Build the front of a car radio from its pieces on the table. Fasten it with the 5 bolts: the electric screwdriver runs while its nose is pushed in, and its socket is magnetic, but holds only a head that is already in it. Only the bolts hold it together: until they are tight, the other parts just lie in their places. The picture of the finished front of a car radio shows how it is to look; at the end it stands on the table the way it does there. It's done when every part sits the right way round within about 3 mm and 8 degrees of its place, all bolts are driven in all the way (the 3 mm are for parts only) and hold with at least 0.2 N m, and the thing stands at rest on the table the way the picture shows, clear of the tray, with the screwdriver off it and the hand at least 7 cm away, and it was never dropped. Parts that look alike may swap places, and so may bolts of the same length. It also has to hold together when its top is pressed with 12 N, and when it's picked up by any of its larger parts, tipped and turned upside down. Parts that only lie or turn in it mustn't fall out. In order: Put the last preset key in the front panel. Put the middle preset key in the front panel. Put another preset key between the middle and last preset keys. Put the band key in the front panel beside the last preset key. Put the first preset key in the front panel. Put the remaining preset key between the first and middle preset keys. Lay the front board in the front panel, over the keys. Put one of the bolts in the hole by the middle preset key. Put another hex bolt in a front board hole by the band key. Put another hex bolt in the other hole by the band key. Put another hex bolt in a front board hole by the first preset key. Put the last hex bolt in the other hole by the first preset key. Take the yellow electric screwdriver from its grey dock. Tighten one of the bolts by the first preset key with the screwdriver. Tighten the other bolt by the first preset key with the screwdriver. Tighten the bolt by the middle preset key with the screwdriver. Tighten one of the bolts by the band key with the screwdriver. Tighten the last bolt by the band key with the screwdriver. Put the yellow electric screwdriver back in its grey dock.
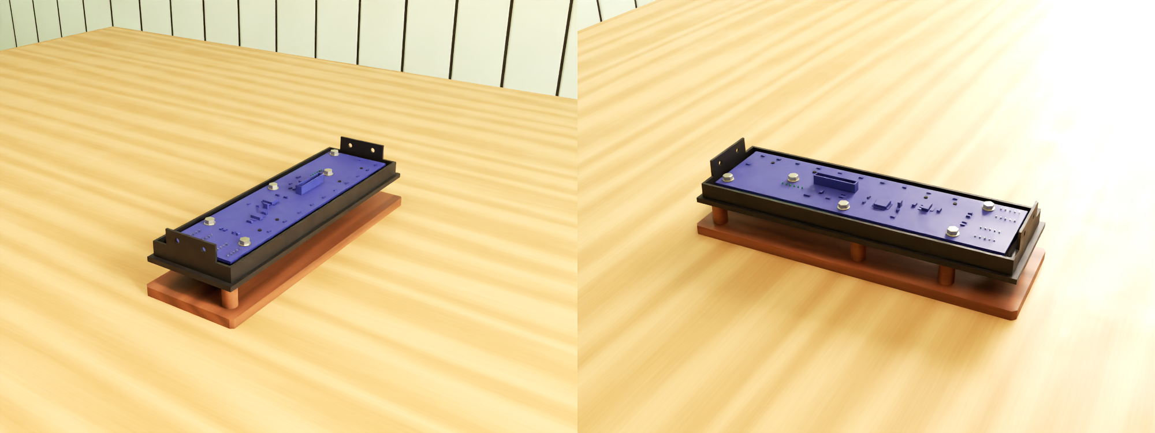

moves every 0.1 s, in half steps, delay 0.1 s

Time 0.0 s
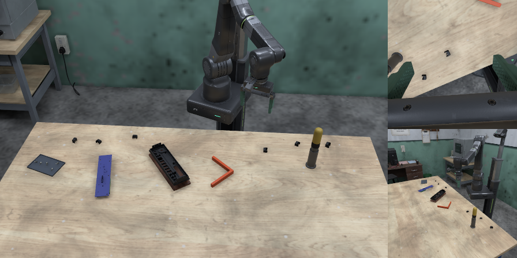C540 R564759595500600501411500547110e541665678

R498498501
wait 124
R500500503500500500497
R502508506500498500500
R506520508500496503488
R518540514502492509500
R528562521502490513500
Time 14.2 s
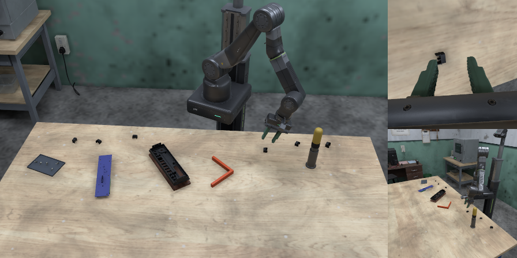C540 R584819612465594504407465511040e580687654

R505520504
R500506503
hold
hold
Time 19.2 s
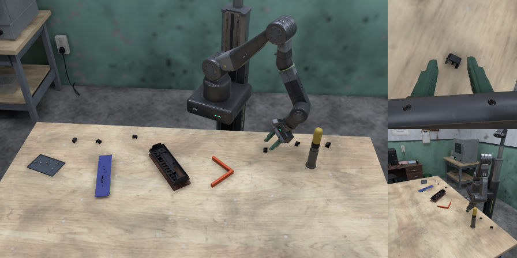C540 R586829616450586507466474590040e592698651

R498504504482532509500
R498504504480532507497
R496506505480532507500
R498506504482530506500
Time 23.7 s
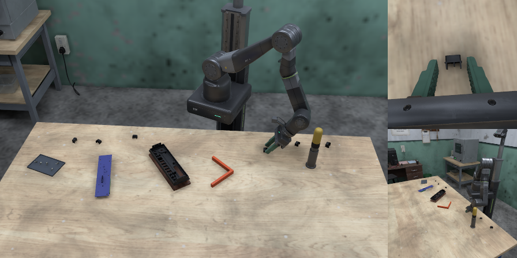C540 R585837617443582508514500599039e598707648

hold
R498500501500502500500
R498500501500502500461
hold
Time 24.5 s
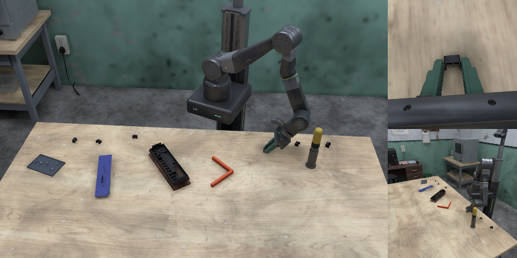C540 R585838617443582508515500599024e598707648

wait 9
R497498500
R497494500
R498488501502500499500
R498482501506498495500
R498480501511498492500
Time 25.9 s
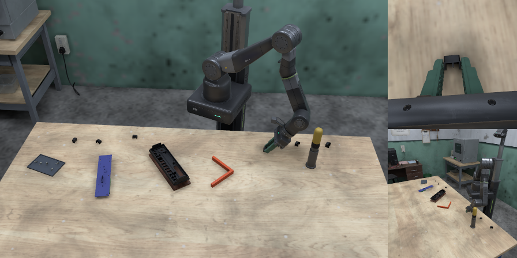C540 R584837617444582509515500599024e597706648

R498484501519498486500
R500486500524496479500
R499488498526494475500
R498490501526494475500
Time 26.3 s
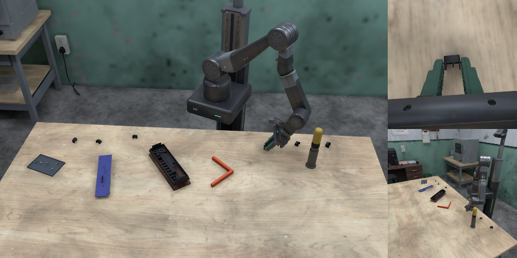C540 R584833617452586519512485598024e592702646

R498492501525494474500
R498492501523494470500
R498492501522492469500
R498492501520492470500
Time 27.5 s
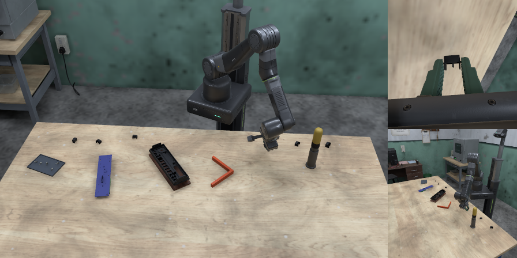C540 R585830617509585551469453583024e570698632

R497500500504496465500
R498500501503496463500
R498502501500498463500
R497502502497498462500
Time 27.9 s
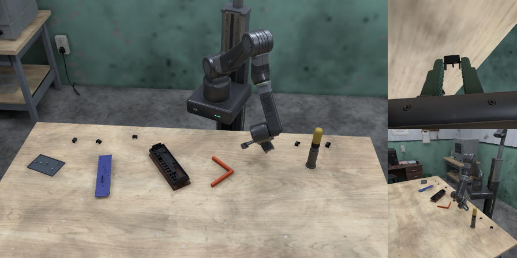C540 R584830617531578554455462581024e563700627

R497504502495500464500
R498504501493502463500
R500506503491502464500
R500506503491504464500
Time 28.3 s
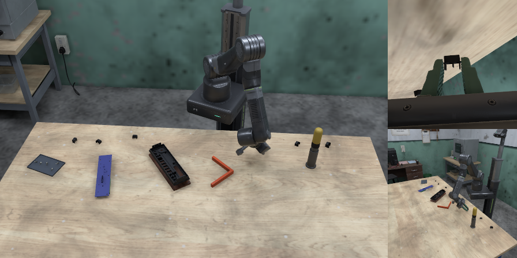C540 R584831617551569552446479582024e555703621

R498508501490504467500
R498510501491504474500
R500512503494504485500
R500510503
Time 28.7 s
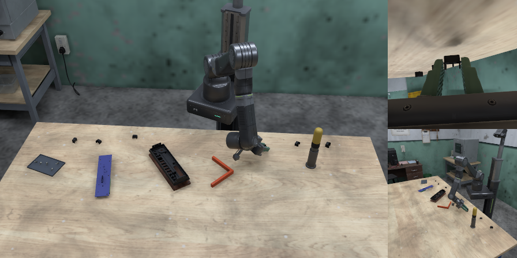C540 R584834617568558545446498584024e549708615

R500506503
hold
hold
R498498501
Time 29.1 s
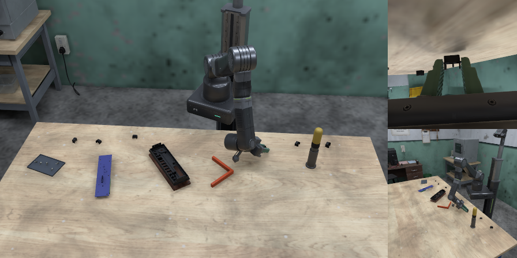C540 R584835617570557544447500585024e548710614

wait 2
R500502503
R500506503
R500506503
R498506501
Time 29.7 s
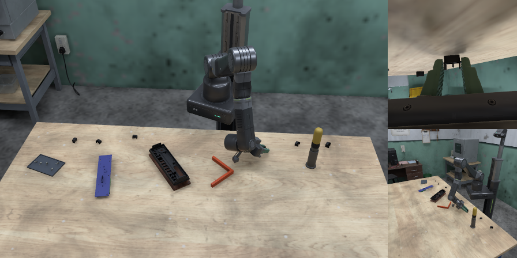C540 R584836617569557544447500585024e548711613

R500506503
R500504503
R500498503
hold
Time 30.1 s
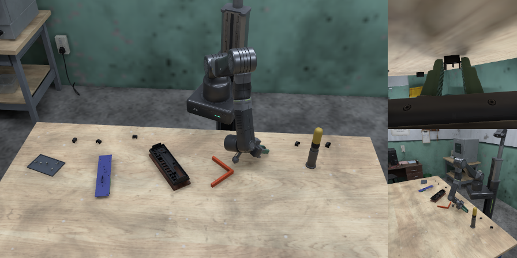C540 R584837617570557544447500585024e548712613

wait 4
R498500501500500500515
hold
hold
hold
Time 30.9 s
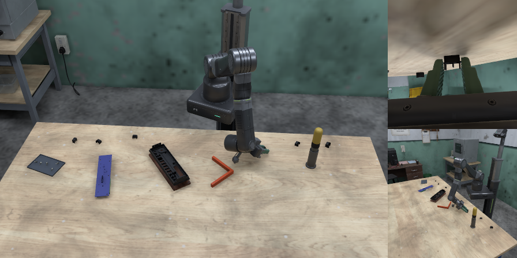C540 R584837617569557544447500585024e548712613

R500498503
hold
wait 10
R498492501
R494482499
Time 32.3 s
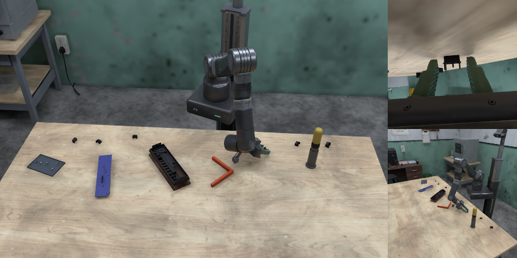C540 R584837617569557544447500585039e548712613

R492474496498498504503
R491472494497496510500
R492478499496494518494
R494488502493494528500
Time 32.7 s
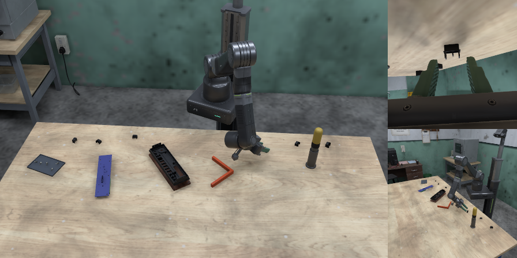C540 R582832616566561545445498584039e548707616

R498494504490494533488
R498498504488494534500
R495498504488494534493
R495496504487496532500
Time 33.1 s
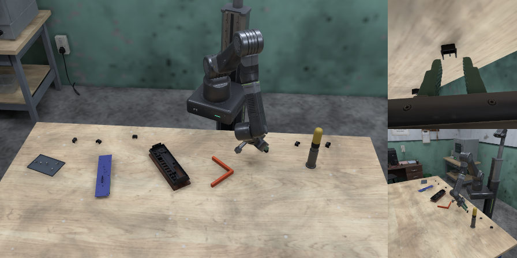C540 R582831616547578542443490581025e554698625

R496496501484496532496
R494496502481496532500
R495496504480498530497
R495496504477500530500
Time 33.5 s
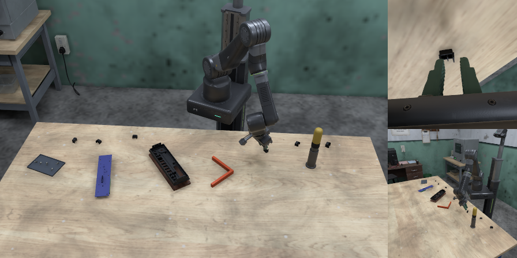C540 R581830616525591533443486581018e562692634

R495498504475500526496
R495498504472500523500
R494498502471500522496
R495500504470502517500
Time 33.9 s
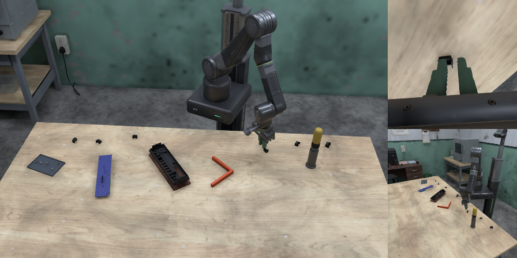C540 R580830617507599515446491584010e568688644

R499504506477502510500
R505512506488502504500
R504514505496500501500
R502508503
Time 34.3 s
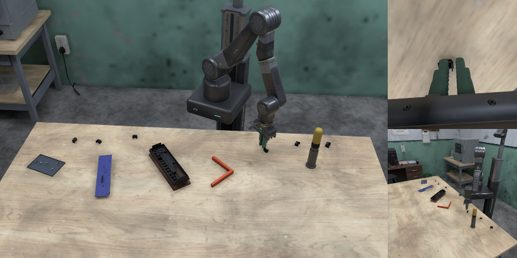C540 R580832618500600501447499585010e573687650

hold
hold
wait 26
R501500502
R505504504
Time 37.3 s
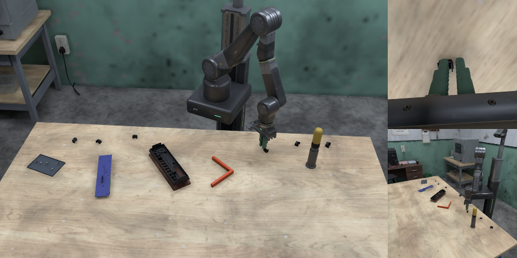C540 R580833618500600501447499585010e574687649

R508506504
R508504504498498501500
R506504505
R506504505499498498500
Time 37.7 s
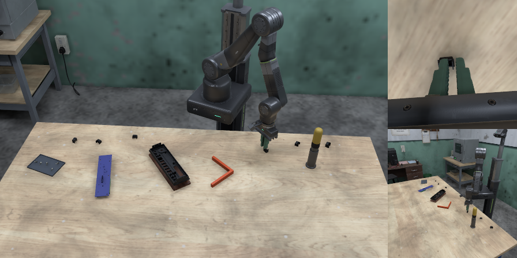C540 R582834619500600500446499584010e576688650

R505506504
R500506503
R498506501
R497504500
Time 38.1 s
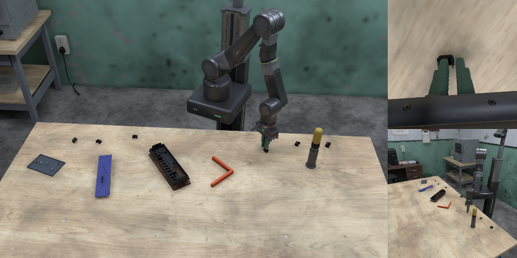C540 R583835619500600500446500584010e577689649

R497504500
R498504501
R498506501
R498500501
hold
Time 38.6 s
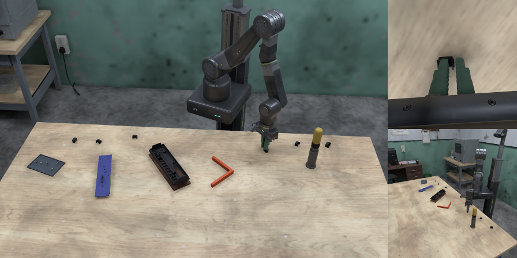C540 R583836619500600500446500584010e578690649

hold
hold
hold
hold
R498500501500500500490
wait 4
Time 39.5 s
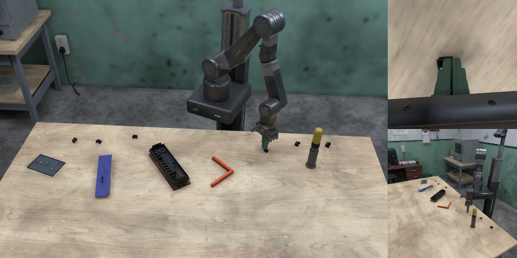C540 R583836619500600500446500584001e578690649

R498496501
R500492500
R500484500
R498480501
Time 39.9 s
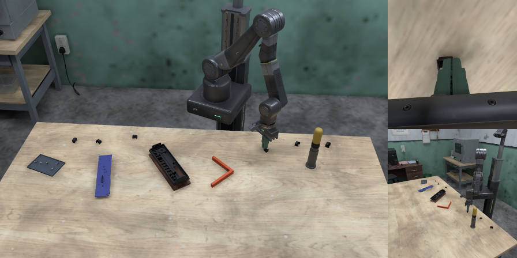C540 R583835619500600500446500584001e577689649

R498482501
hold
hold
R498500501
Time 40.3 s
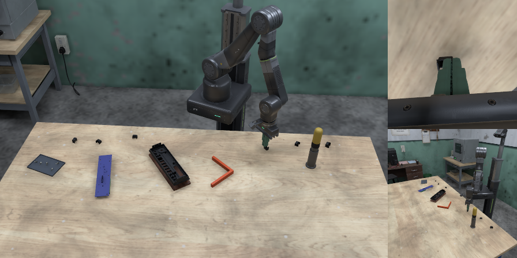C540 R583832619500600500446500584001e575687651

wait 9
R498496501
R498486501
R496474501500502500500
R486462498500506500500
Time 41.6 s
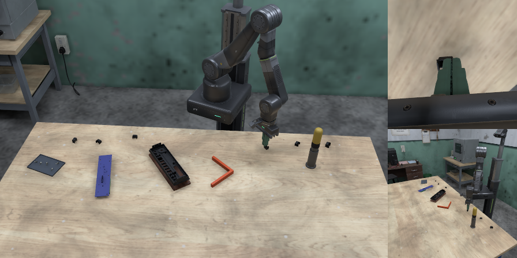C540 R583830619500600500446500584001e575686652

R468454494501512502500
R442458489501522502500
R419466485501530502500
R411472481500534500500
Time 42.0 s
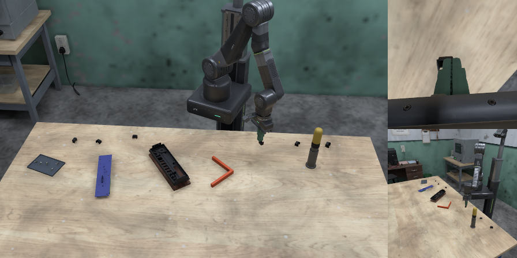C540 R574822617500600501457499590001e566680656

R413476480500536500500
R412478483501538502500
R412480483501538502500
R412482483498538501500
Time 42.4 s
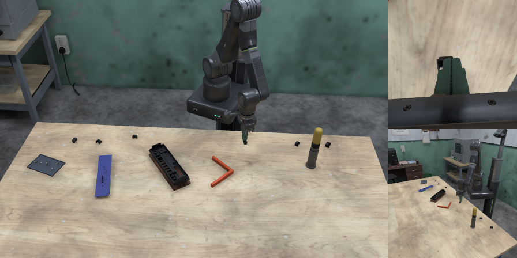C540 R555816613500600502483498599001e553676655

R412484483498536501500
R414484485498536501500
R414486485498538501500
R411490484500538503500
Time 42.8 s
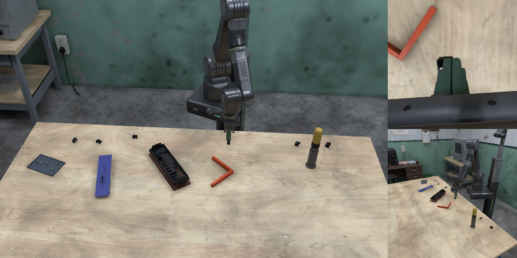C540 R536813609500600501511499599001e542674654

R411492484501536502500
R412494483500536500500
R411496481498538501500
R410498483498538501500
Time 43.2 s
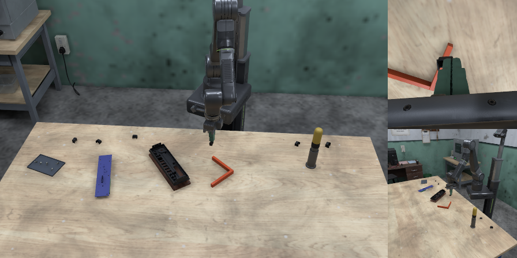C540 R517811605501600501539499592001e532674652

R407498482498536501500
R404500482500536503500
R402504479500536503500
R402508479498536501500
